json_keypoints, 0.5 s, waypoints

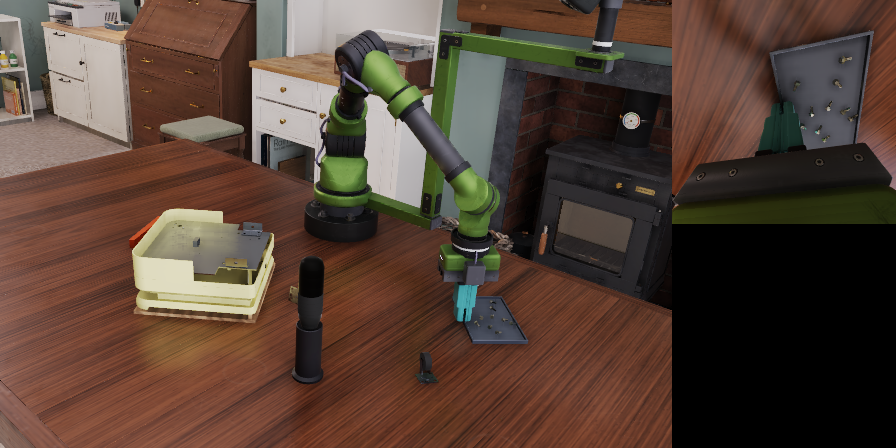R 147 412 775, -1 1 -100, -71 71 2, 3. Camera 1057 870 1362, -70 -59 -40, -66 75 5
{"arm": {"points": [148.6, 409.9, 895.0, 155.1, 403.5, 774.8, 139.0, 419.6, 775.3]}}

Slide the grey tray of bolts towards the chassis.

{"arm": {"points": [198.1, 368.2, 894.0, 204.9, 362.6, 773.9, 190.2, 376.1, 774.1]}}
